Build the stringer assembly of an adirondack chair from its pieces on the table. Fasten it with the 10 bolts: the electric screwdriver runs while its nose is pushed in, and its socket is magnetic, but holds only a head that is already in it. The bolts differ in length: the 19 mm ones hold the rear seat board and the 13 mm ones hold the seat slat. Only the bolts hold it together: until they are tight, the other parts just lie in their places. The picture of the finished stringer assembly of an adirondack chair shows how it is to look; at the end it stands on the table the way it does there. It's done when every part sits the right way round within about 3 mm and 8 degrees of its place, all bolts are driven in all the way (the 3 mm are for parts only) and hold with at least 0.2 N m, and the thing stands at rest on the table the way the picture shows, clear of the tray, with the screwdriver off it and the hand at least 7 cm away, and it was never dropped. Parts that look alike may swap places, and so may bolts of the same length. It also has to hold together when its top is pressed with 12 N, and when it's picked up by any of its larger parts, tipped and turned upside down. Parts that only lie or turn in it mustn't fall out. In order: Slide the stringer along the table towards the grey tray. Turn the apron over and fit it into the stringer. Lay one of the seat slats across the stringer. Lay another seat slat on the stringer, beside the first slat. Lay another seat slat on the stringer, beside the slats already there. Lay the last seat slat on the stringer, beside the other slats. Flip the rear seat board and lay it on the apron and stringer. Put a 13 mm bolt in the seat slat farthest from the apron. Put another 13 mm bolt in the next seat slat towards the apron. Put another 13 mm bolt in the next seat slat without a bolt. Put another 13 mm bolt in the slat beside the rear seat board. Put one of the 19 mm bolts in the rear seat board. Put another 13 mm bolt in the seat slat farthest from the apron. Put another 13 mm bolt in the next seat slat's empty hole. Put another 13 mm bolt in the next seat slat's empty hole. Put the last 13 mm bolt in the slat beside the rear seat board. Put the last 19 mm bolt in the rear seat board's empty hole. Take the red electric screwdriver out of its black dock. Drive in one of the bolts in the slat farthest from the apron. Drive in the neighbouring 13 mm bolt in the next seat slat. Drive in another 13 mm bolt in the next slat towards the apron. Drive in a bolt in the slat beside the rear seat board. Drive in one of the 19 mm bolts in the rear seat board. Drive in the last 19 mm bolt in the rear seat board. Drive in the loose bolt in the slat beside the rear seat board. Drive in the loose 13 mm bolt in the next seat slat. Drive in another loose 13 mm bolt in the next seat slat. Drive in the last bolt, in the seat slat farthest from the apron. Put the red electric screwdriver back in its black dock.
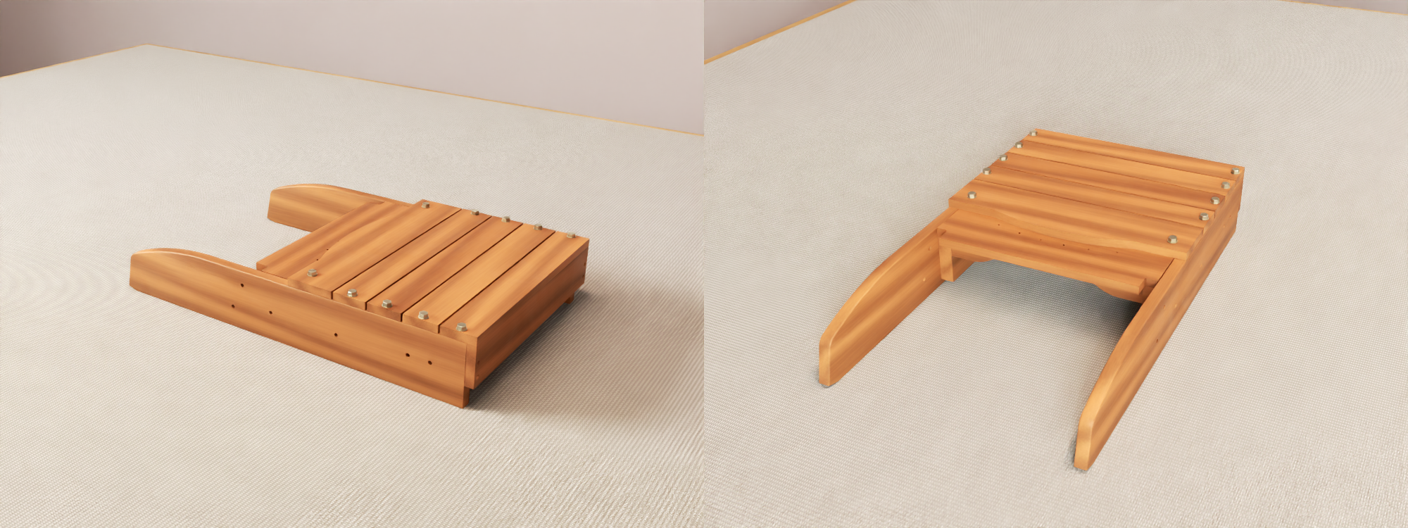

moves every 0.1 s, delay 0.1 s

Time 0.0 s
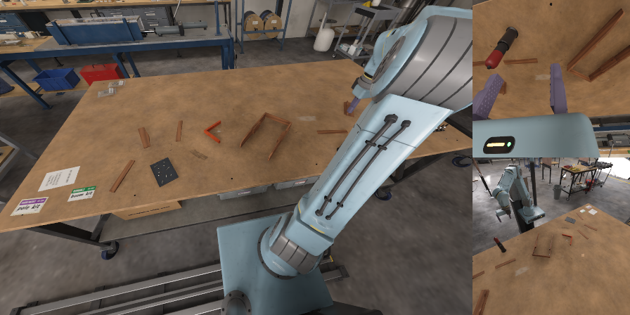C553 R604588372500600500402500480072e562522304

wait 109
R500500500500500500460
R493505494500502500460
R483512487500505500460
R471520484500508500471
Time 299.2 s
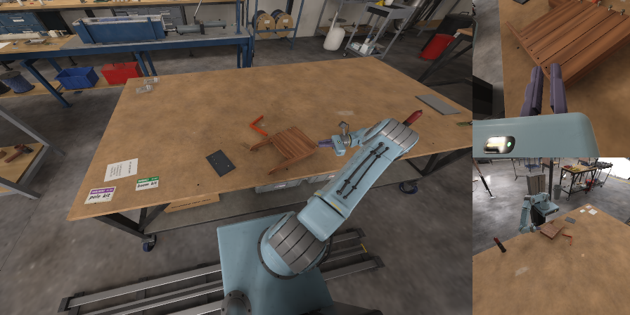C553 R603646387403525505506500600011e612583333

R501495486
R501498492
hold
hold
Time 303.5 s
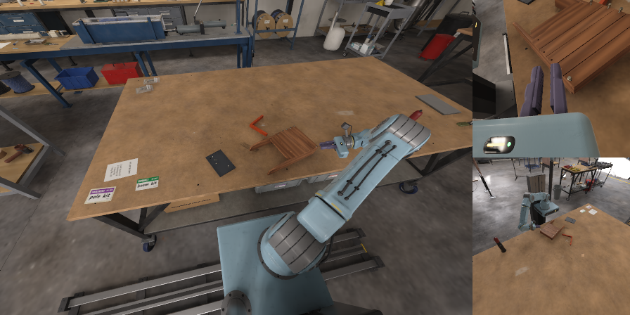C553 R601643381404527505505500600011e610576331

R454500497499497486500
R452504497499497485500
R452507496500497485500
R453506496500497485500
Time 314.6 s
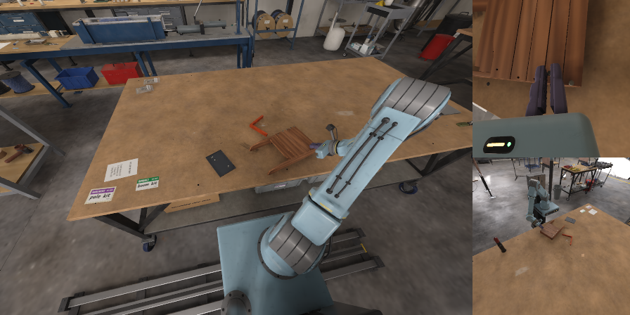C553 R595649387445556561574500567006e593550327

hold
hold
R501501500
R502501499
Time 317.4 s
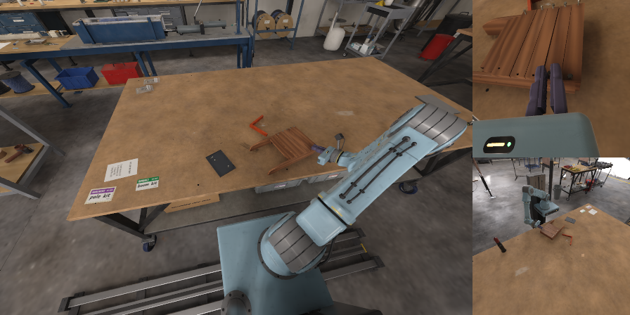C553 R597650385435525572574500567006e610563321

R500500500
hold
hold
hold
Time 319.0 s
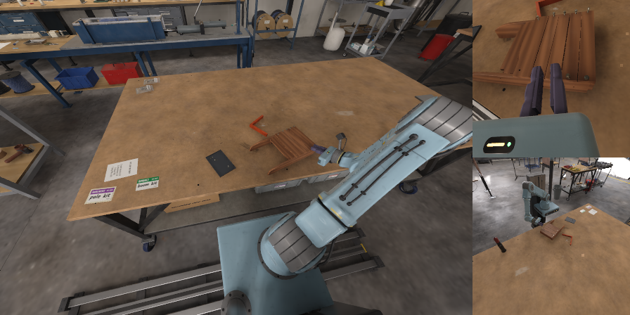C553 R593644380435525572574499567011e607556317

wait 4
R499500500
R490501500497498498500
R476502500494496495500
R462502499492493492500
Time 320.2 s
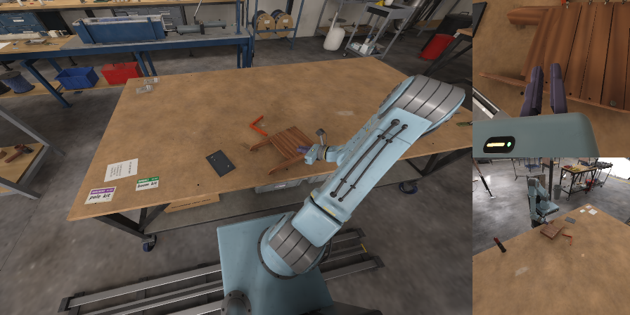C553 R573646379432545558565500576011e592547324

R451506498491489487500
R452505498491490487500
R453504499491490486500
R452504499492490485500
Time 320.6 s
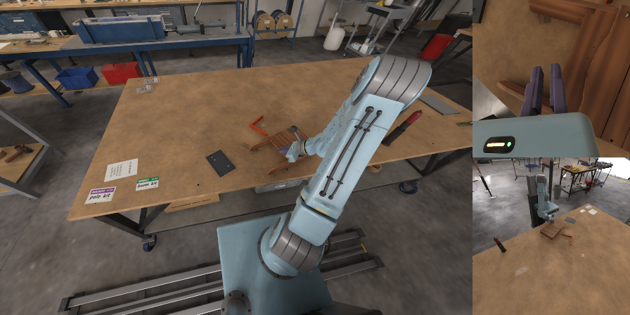C553 R552648378435565539552500586011e572539329

R452504498493490485500
R452503497493490486500
R452503498494490486500
R452503499495490485500
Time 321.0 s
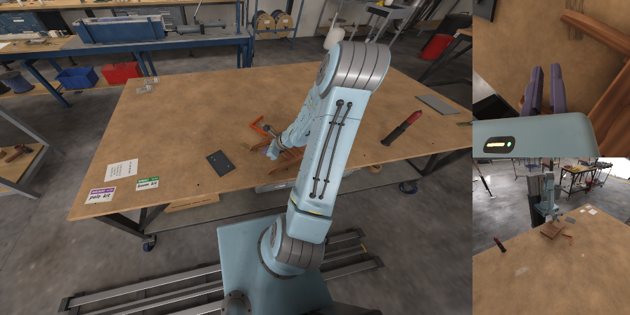C553 R533650377445580524540500592011e552534331

R452503499495490484500e454498499
R452503499495490484500e457500498
R452503500496490484500e454503498
R452504500497490484500e450506497
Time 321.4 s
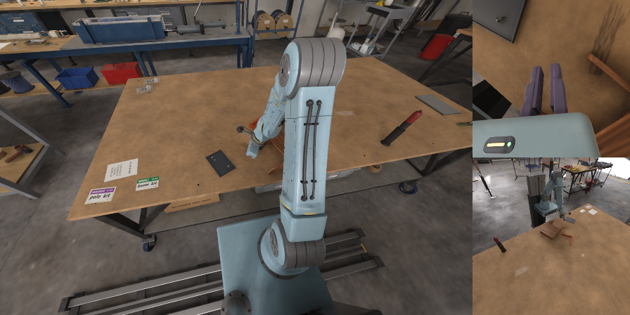C553 R512651376462592510525500597011e532533331

R453504499497490485500e449509496
R454504499498490485500e452511494
R454503499499490484500
R457505500500491485500e448516490
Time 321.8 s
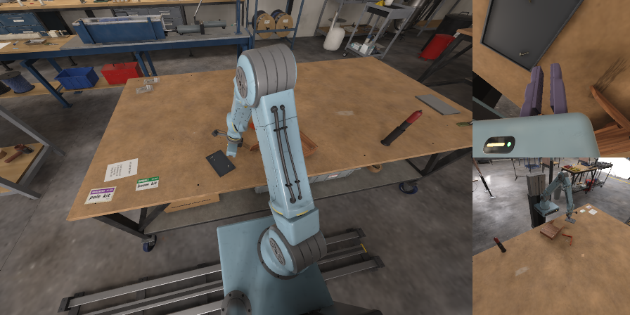C553 R489653376486599501507500600011e510537329

R460508500500492486500
R471512501500494490500
R486515500
R499512500
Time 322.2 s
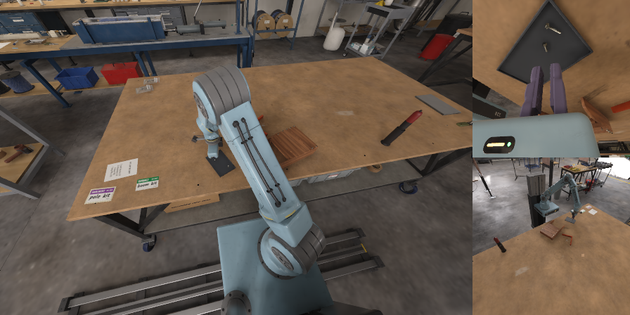C553 R473656376506600500495500600011e490544325

R501505500500500500500
R500501499
hold
hold
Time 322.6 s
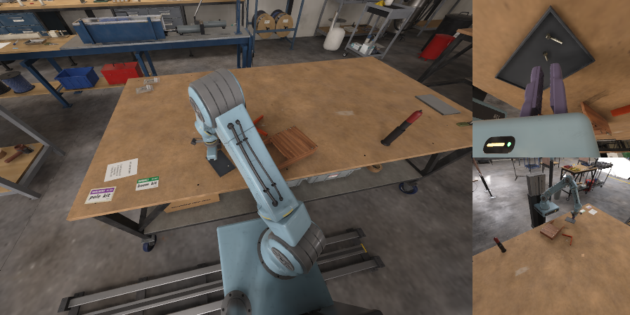C553 R472659376507600500495500600011e488546326

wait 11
R497504500500501500500
R491511499500502500500
R490515498500503500500
R494512499
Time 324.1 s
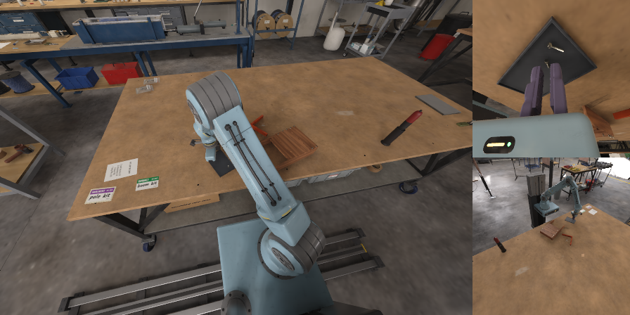C553 R469662375507600500497500600011e487548327

R499507500
R500504500
R500503500
R500503500
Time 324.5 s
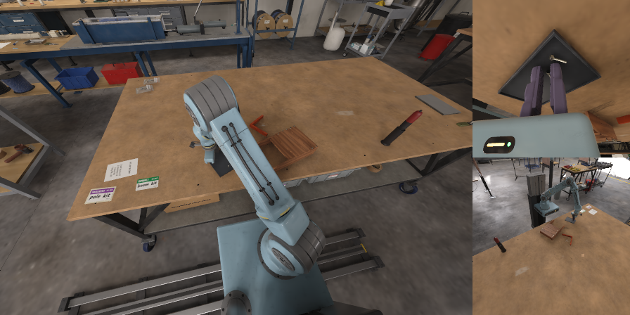C553 R469665375507600500498500600011e485551328

R500502500
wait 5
R501501499
R501501498500500500489
hold
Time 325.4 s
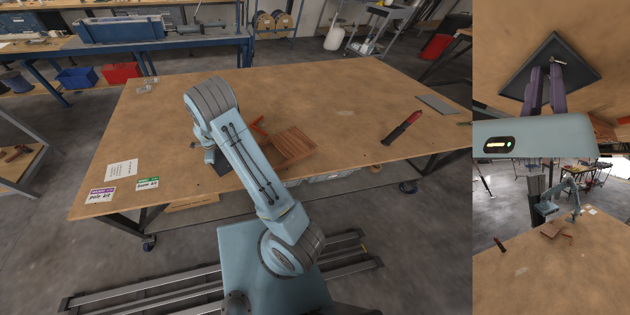C553 R469666375506600500498500600010e485551328

hold
hold
hold
hold
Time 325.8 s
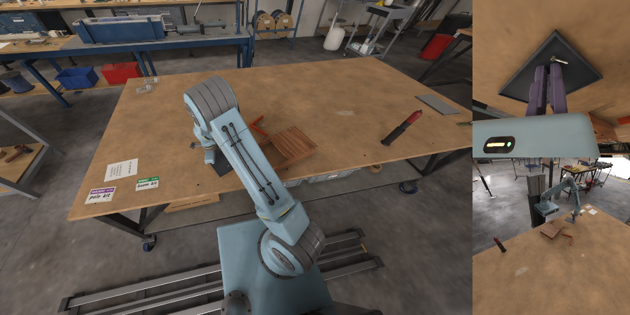C553 R469666375506600500498500600006e485551328

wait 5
R501498500
R503487499
R510477500500500502500
R526477500500501507500
R542483501500501511500
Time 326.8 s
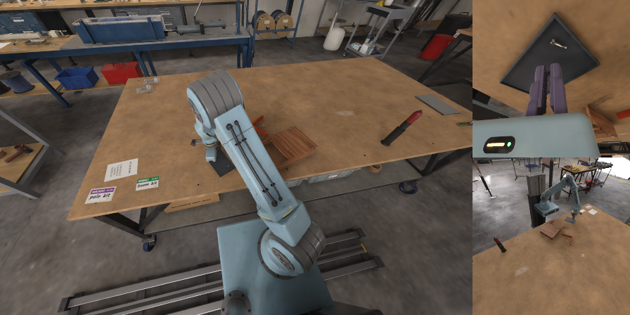C552 R472659375504600500498500600006e488547326

R548487500500501513500
R547489499500501513500e556482509
R549491499500501512500e550486505
R550492499500501512500e546490503
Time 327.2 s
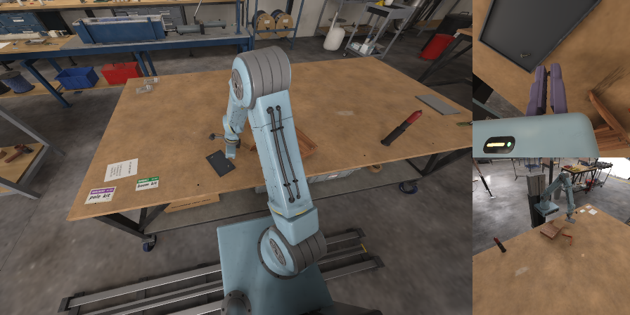C553 R493654375485599500500500600006e511537330

R550492501500501512500e543493502
R549493502500500513500e543496503
R548493500500500513500
R550494499500500512500
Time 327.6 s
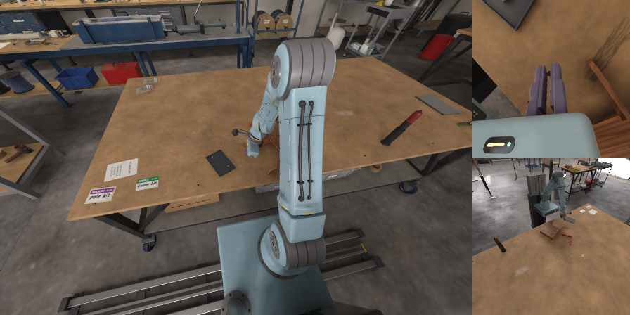C553 R514651375467594501501500600006e530534331

R551494499500501512500
R552495500500501513500
R551495500500501513500
R550494500500500513500
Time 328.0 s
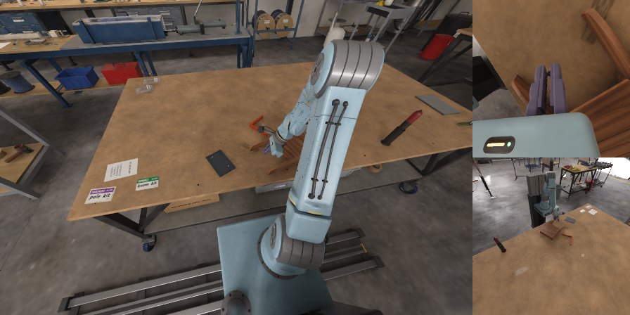C553 R537648375450587501503500600006e551534331

R550493500500500512500
R551492500501501512500
R551492501501501513500
R551493501500501513500
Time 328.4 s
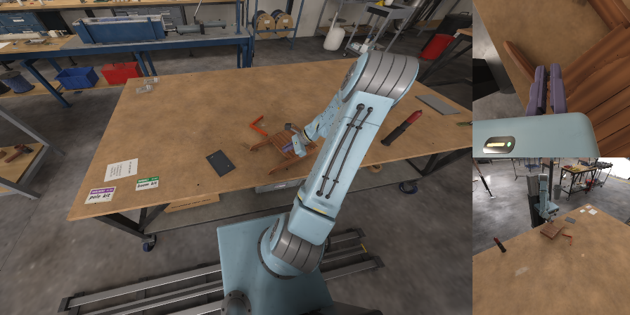C553 R559645375435576503504500600006e569539330

R551494501500501513500
R549495501501501512500
R545498501501501511500e541525494
R538503500500501510500
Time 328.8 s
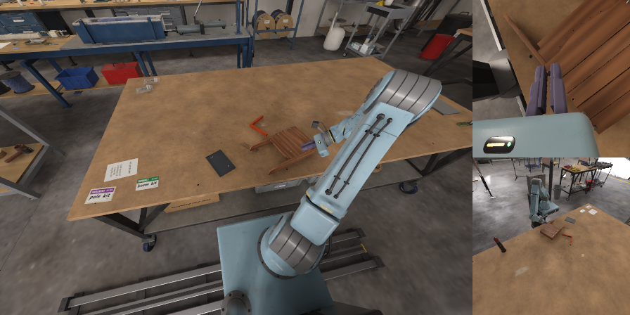C553 R580642375422562504505500600006e587548329

R523510499500501506500
R506515500
R498510501
R499504500
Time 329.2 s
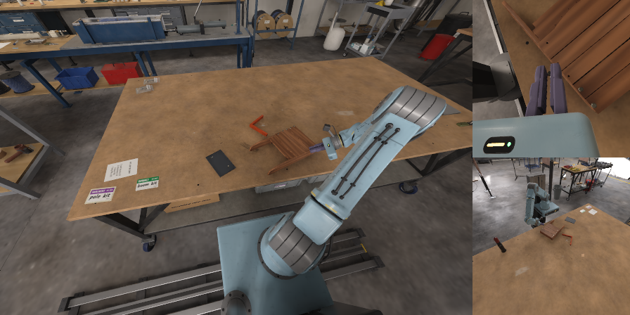C553 R588646375417556505506500600006e598556329

hold
hold
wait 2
R500500502
R499501508
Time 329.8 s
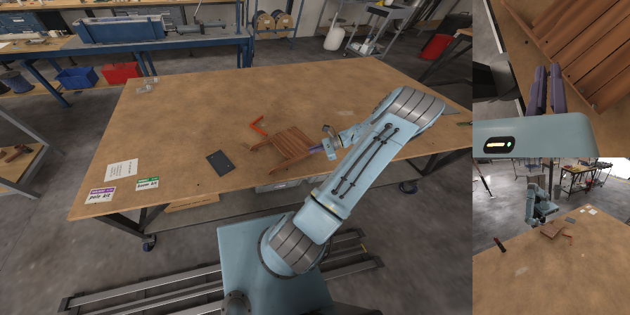C553 R588646375418556505506500600006e598557329

R498503512
R499504513
R500503511
R500504507
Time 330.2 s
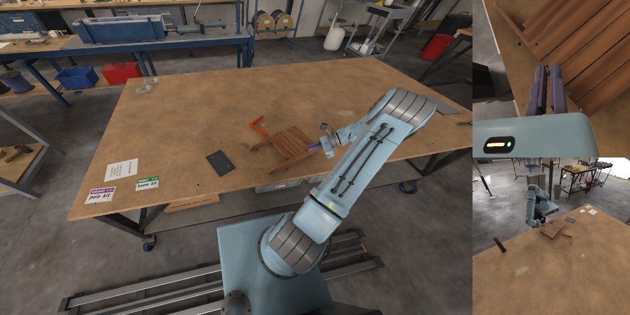C553 R588648380418557505506500600006e598559331

R499504503
R499503501
R499502500
R500502500
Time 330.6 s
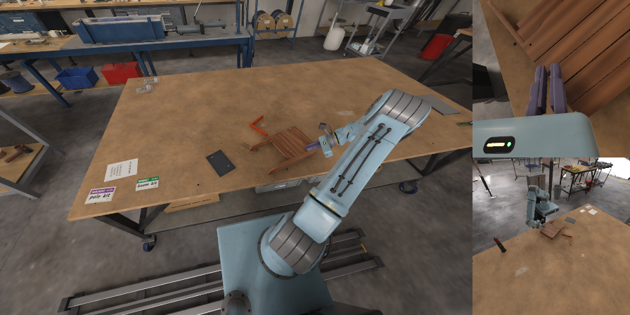C553 R588649382418556505506500600006e598561333

hold
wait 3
R501501500
R503501499
R504501499
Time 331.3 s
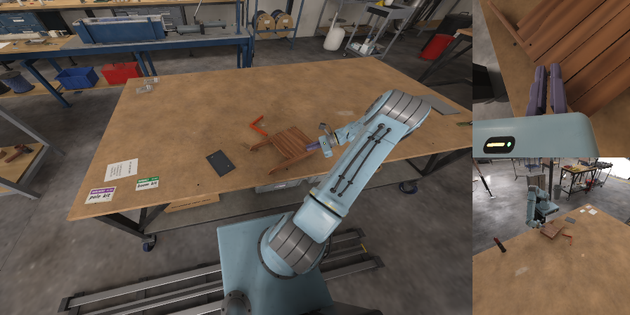C553 R588649382417556505506500600006e598561333

R504501500
R503501500
hold
R502501500
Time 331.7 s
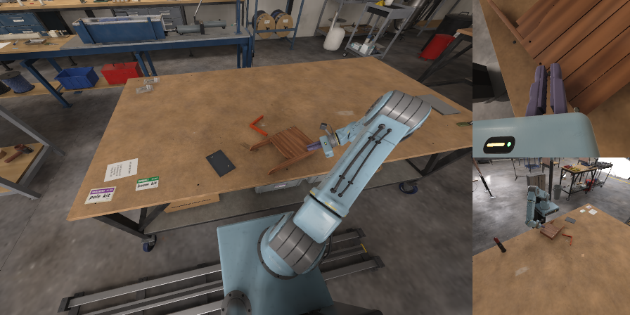C553 R589649382418556505506500600006e599561333

hold
R501501500
R500501500
R499501500
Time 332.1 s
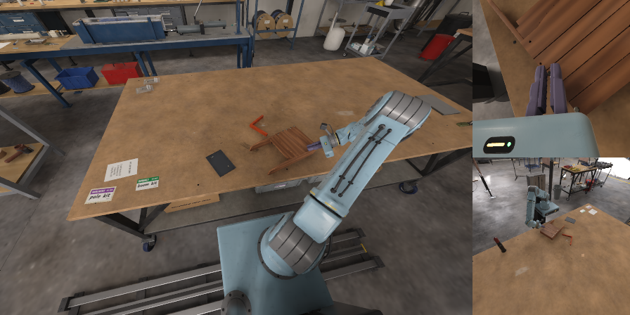C553 R589649382417556505506500600006e599562333

R498501500500500501500
R500501500501500506500
R501500500501500511500
R502500500501500513500
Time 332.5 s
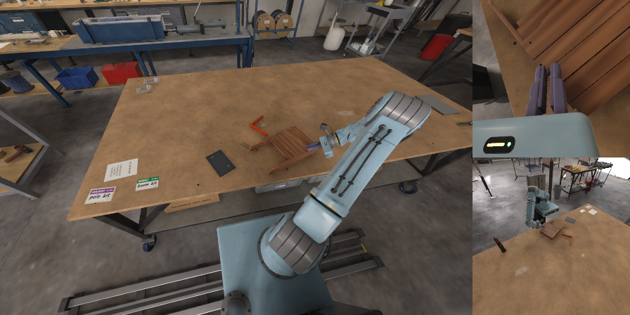C553 R589649382416553505506500600006e600563333

R502500500501500513500
R502500500501500512500
R502500500501500512500
R502500499500500511500
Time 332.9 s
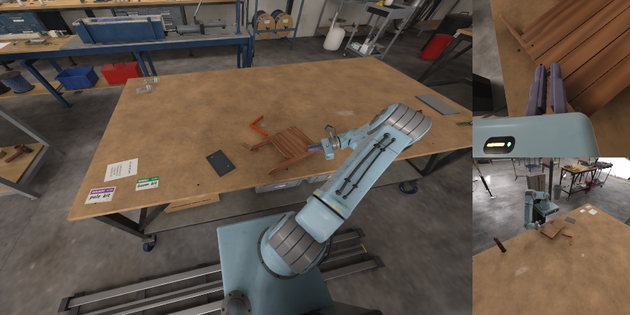C553 R589649382407537506506500600006e607571332

R502500500500500509500
hold
hold
hold
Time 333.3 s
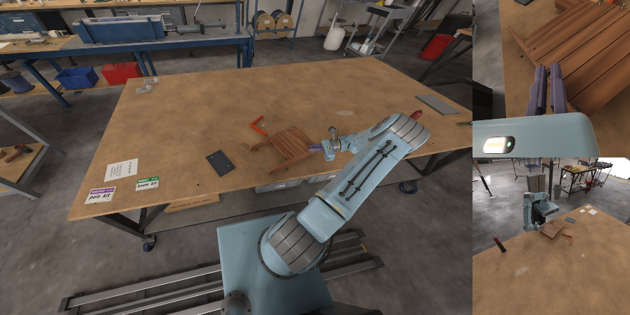C553 R590649381403525506506500600006e611577331

hold
R500500500500500500514
R500500500500500500505
hold
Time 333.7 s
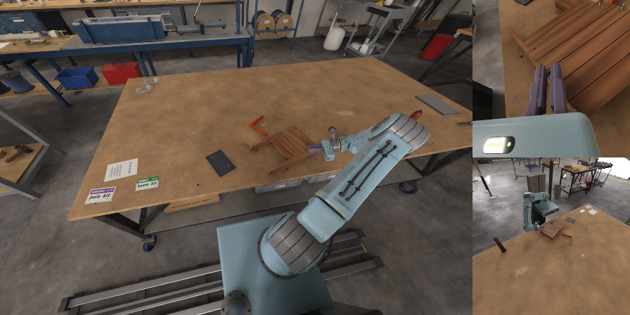C553 R590649381403525506506500600007e611577331

hold
hold
R501497500
R501494499
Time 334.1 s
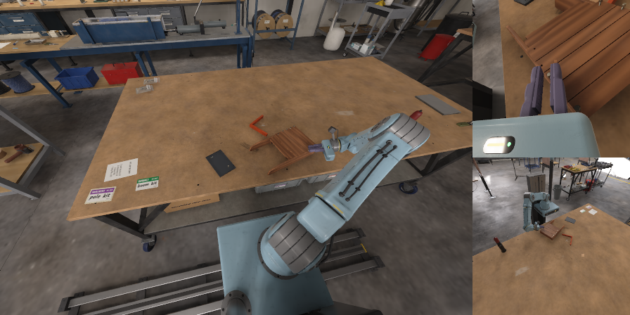C553 R590649381403525506506500600011e611577331

R502490494
R503488488
R502490485
R501494485
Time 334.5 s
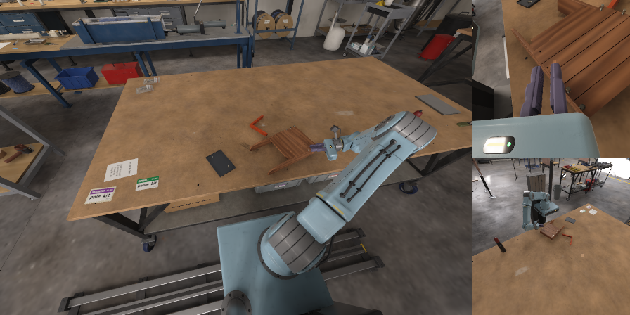C553 R591646379403525506506500600011e611573328

R500498490
hold
hold
hold
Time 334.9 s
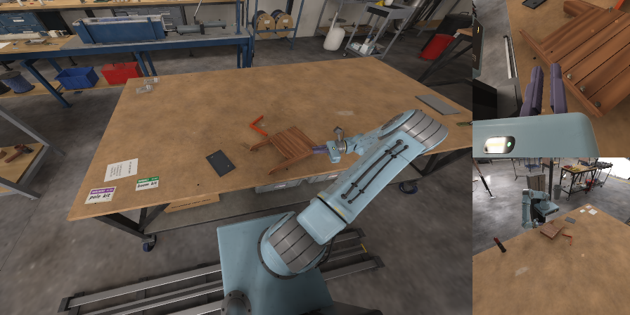C553 R591644375403525506506500600011e612570326

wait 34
R500500500500499500500
R491496498500496497500
R478491497500491492500
R465492496501486487500
